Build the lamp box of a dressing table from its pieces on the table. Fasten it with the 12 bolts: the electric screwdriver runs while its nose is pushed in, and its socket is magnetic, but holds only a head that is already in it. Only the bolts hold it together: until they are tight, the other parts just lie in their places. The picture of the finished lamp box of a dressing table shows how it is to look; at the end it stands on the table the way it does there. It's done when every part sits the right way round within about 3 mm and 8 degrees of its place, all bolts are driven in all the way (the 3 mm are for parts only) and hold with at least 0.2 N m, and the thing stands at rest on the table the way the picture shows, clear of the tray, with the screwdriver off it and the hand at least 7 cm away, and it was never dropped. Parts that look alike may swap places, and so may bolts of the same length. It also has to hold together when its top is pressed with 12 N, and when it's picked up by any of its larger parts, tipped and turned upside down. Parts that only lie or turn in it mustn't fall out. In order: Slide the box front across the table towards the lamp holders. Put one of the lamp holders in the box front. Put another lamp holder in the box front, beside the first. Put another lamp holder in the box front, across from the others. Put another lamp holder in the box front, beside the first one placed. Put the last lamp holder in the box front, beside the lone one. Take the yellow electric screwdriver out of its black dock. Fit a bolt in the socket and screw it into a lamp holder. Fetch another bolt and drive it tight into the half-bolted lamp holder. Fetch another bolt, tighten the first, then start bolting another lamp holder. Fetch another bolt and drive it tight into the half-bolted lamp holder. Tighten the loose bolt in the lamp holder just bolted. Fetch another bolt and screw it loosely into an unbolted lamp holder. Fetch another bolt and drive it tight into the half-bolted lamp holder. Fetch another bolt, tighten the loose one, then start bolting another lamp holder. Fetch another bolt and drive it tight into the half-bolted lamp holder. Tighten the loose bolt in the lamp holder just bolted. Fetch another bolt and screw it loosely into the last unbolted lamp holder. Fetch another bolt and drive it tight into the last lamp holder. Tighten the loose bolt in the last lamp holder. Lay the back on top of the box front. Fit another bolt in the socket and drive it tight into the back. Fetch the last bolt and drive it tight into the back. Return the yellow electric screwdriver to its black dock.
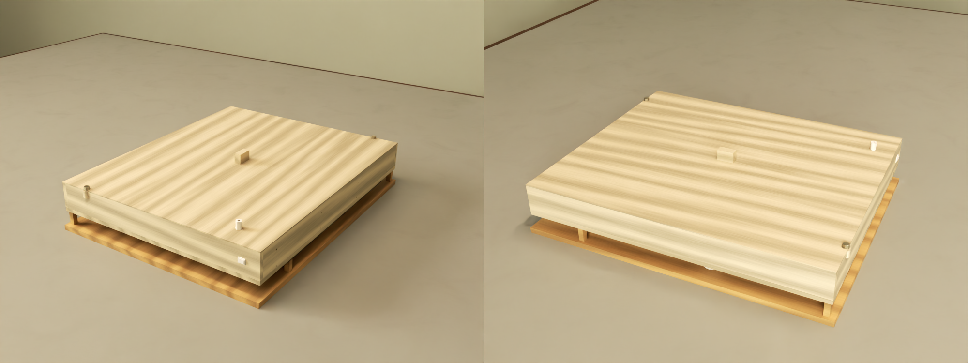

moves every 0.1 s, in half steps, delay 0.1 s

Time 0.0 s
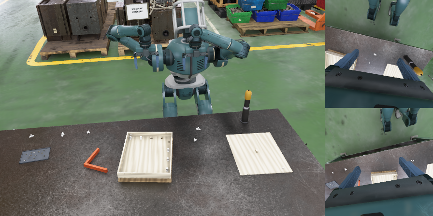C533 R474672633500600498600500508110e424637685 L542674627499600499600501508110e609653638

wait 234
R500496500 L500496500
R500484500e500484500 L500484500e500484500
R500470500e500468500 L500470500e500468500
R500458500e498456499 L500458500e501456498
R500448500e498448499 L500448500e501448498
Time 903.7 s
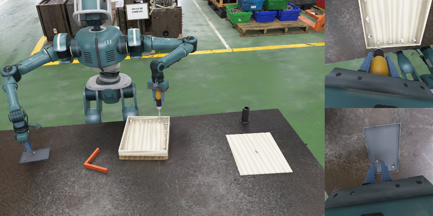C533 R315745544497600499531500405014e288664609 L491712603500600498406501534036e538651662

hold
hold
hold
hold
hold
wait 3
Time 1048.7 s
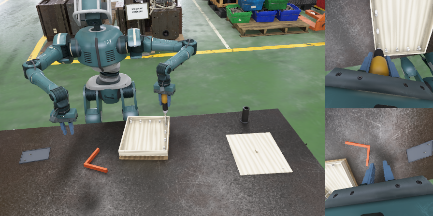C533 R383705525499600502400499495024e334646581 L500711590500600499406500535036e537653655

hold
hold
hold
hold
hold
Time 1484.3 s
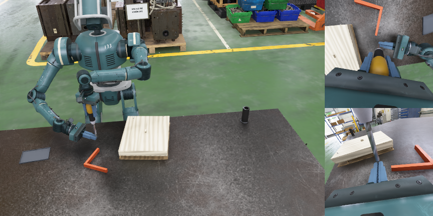C533 R403739558594529480479499402002e304711625 L405701557500600500406500535036e471657590

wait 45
L500496500
L500494500
R500498500500500496500 L500490500
R500496500497500485500 L500488500
R500494500494500477500 L497488501
R497494501493500474500 L496490503
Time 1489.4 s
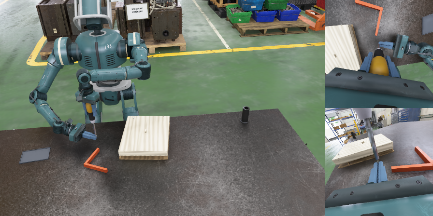C533 R403738558596521480479500402002e305713626 L405700556500600500406500534036e471656590

R497494501494500477500 L496492503
hold
R500498500500500496500
L499498502
hold
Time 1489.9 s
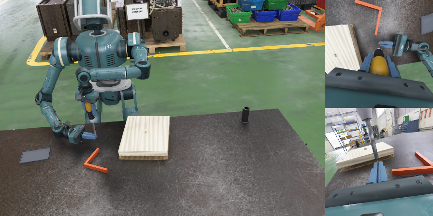C533 R403738558598508479479500402002e311719631 L404699557500600500406500534036e471655590

hold
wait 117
L500502500
L499506497
L499508497
L500508500
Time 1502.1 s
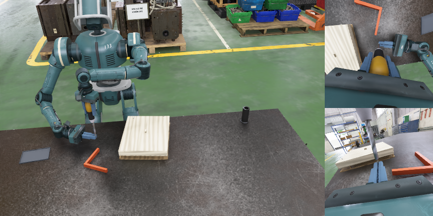C533 R403738558598508479479500402002e311719631 L404699557500600500406500534036e471656590

R500500500 L499508502
L500508500
L500508500
L500508500
hold
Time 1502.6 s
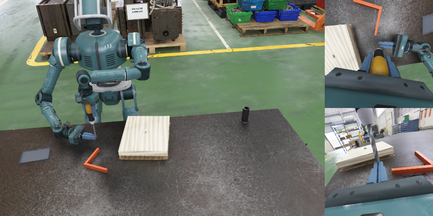C533 R403738558597508479479500402002e311719631 L404702557500600500406500535036e471657590

hold
L502506501
hold
hold
L500506500
hold
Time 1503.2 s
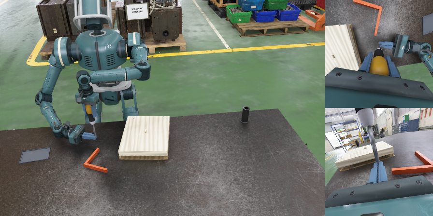C533 R403738558597509479479500402002e311719631 L404702557500600500406500534036e471657590

hold
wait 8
L502500501
L502498501
L502496501
hold
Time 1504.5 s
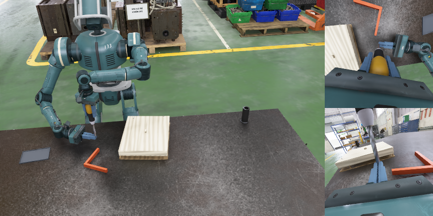C533 R403738558597508479479500402002e311719631 L404702557500600500406500535036e471657590

hold
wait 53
L500498500
L500496500
L498494499
hold
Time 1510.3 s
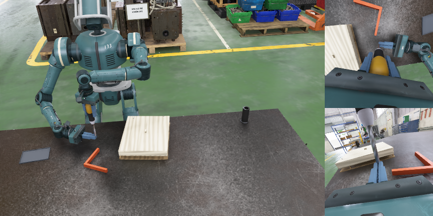C533 R403737558598508479479500402002e311719631 L404701557500600500406500534036e471657590

hold
hold
hold
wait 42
R500502500499500502514
R500502500499500502508
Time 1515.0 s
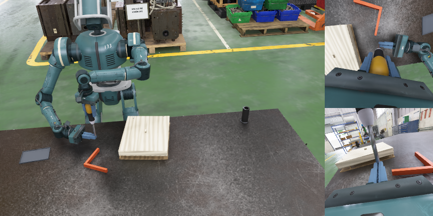C533 R403737558598507479479500402003e311719631 L404701557500600500406500535036e471657590

hold
hold
hold
L502500501
hold
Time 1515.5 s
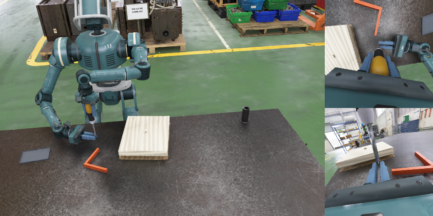C533 R403738558597508479479499402010e311719631 L404701557500600500406500535036e471657590

hold
L499500502
L499498502
L499494502
R489496503 L504482497
R474490507 L511474492
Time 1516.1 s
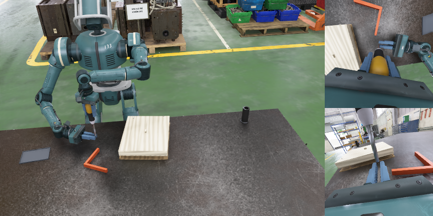C533 R403738558597508479479499402010e311719631 L404701557500600500406500534036e471657590

R462472507 L531474480
R460450508502500501500 L551480466
R460440508502500513500 L572488452
R460440511505500525500 L585498445
R451454513509500543500 L589502442
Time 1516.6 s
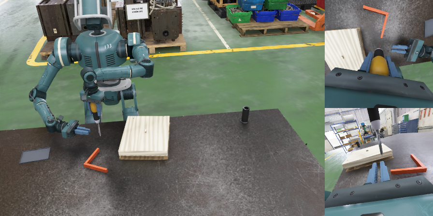C533 R393728560597512479479499402010e300712633 L415696550500600500406500535036e477654591

R434472518513498557500 L589500445
R425480519516498565500 L588498449
R422482520517500567500 L585498449
R418482518517502567500 L571498458
R415480517517500567500 L552498469
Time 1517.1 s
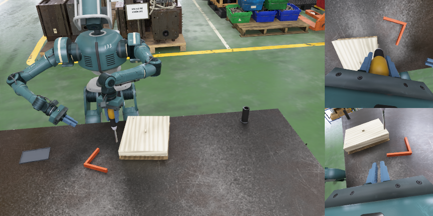C533 R376719564578561484480499402010e280682626 L439696535500600500406500535036e485653593

R413480516517500567500 L530498482
R412478517517500567500
R416476519515500566500 L501498498
R419472517516500565500 L500498500
R436474514514498552500
